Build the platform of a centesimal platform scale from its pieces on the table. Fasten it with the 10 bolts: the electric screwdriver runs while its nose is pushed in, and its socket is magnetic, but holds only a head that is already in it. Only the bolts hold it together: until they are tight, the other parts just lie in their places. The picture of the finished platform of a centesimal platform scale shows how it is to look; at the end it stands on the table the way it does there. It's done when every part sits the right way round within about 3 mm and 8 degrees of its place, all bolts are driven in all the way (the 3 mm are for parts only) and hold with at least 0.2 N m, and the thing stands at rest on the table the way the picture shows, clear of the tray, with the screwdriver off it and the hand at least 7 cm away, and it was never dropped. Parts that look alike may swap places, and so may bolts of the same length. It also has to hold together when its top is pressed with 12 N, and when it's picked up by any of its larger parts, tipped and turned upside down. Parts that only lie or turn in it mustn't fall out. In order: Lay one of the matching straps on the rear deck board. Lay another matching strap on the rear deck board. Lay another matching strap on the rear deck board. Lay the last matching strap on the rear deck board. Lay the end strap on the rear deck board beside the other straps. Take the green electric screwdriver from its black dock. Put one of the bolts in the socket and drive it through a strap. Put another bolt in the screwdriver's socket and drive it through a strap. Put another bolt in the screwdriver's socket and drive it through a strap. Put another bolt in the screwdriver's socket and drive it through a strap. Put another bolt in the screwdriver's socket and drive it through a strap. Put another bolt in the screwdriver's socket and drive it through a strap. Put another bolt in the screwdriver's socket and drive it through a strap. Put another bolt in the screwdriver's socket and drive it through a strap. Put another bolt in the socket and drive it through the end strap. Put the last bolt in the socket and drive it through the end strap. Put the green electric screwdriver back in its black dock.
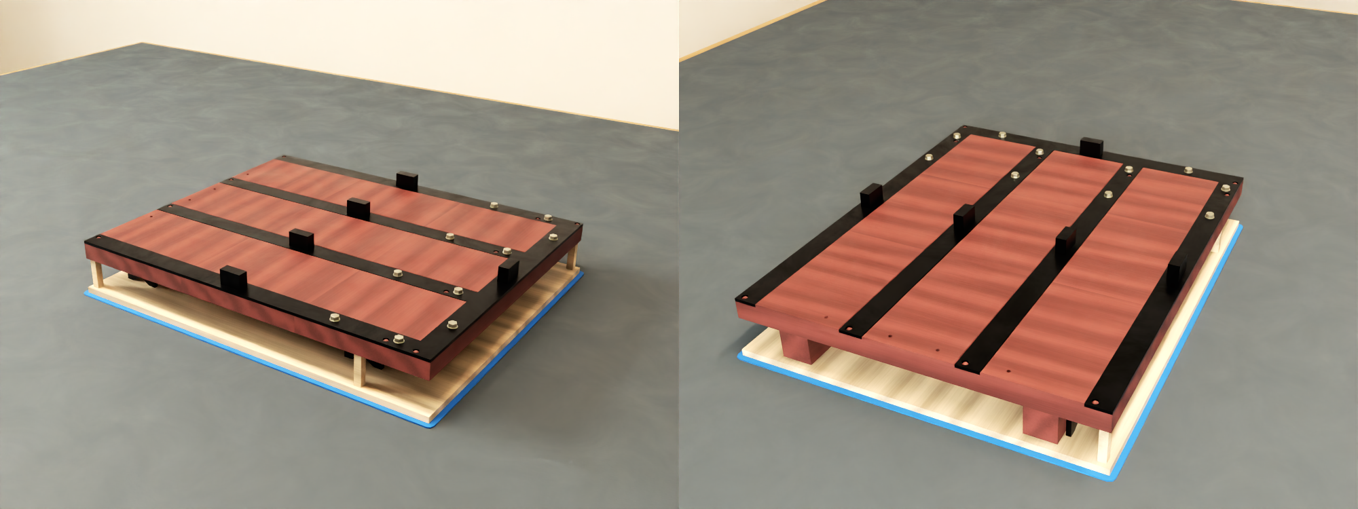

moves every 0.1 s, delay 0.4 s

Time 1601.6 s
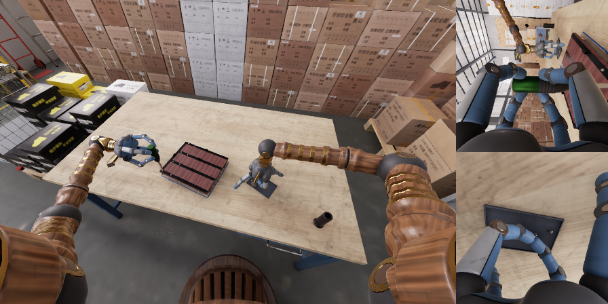C551 R543705364501600500473500596000t500493662i634500666m500508662r362500665e632606318 L408654376599501483487568428039t500531676i530502677m499472676r472498676e367637288 E500550

Lt497479489
Lt497479488
Lt497479488
Lt497479488
Lt497479488
Lt497479488
Lt497479488
Lt497479488
Lt497479488
Lt497479488
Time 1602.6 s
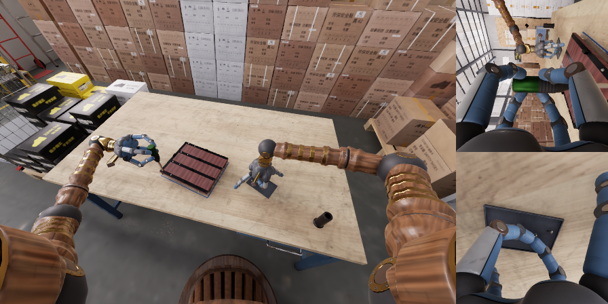C551 R543705364501600500473500596000t500493662i634500666m500508662r362500665e632606318 L408654376599501483487568428039t500531676i530502677m499472676r472498676e367637288 E500550

Lt497479488
Lt497479488
Lt497479488
Lt497479489
Lt497479489
Lt497479488
Lt497479488
Lt497479488
L502500499t497479488
L502501500t497479488
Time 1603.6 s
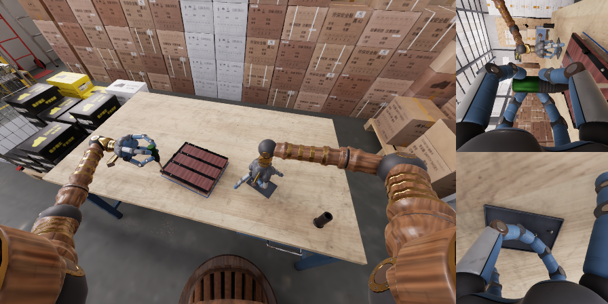C551 R543705364501600500473500596000t500493662i634500666m500508662r362500665e632606318 L408654376599501483487568428039t500531676i530502677m499472676r472498676e367637288 E500550

L501501500t497479488
L501500500t497479488
L501499498t497479488
L500499497t497479488
R501499499 L501499497t497479488
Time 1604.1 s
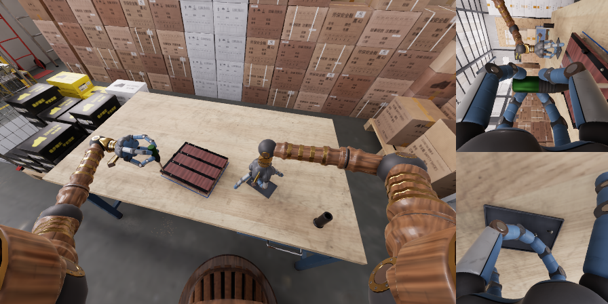C551 R543705364501600500473500596000t500493662i634500666m500508662r362500665e632606318 L408655376599501483487568428039t500531676i530502677m499472676r472498676e367637288 E500550

L503498499t497479488
L502498500t497479489
L500498500t497479489
L500499498t497479488
